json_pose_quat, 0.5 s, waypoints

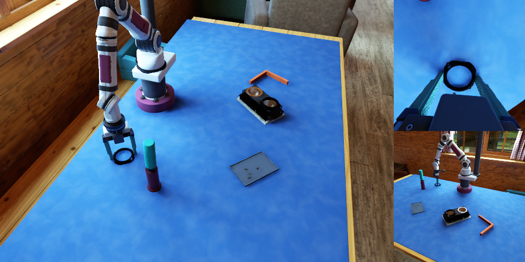R 21 -335 14, 0 0 -100, -80 -60 0, 72. Camera 486 -901 814, -22 67 -71, 95 31 0
{"arm": {"position": [0.021, -0.335, 0.014], "rotation": [0.001, -0.895, 0.445, 0.001], "gripper": 0.072}}

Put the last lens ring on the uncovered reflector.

{"arm": {"position": [0.038, -0.336, 0.037], "rotation": [0.000, -0.896, 0.445, 0.001], "gripper": 0.069}}
